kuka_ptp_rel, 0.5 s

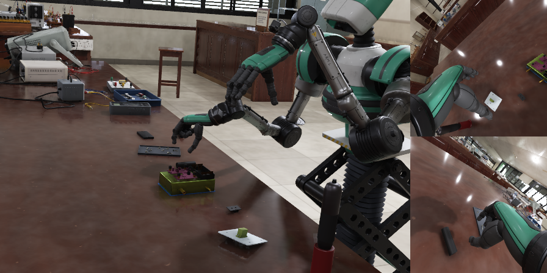R joints 18 16 -20 117 -29 -86 59, 542 -244 61, 30 -16 -94, 71 -62 33, 30, tips 15 14 125, 15 74 125, 6 44 74, -10 40 66, -22 39 60. L joints 67 34 -16 107 40 -114 25, 551 249 314, 0 0 -100, -100 0 0, 96, tips 15 12 123, 21 -106 124, 4 -106 125, -13 -107 122, -28 -104 102. Torso joints 205. Base. Camera 1100 1324 540, -36 -89 -26, -93 36 8

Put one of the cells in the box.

R: PTP_REL {A1 10.61, A2 -9.20, A3 -2.54, A4 -13.02, A5 -4.88, A6 -15.74, A7 10.23}
R: GRIP(0.1)
R: SET_thumb({thumb_x 2.0, thumb_y 26.9, thumb_z -7.3})
R: SET_index({index_x 3.4, index_y -28.9, index_z -8.3})
R: SET_middle({middle_x 0.0, middle_y -0.1, middle_z -3.1})
R: SET_ring({ring_x 0.0, ring_y 0.0, ring_z -2.8})
R: SET_little({little_x 0.8, little_y 0.0, little_z -2.8})
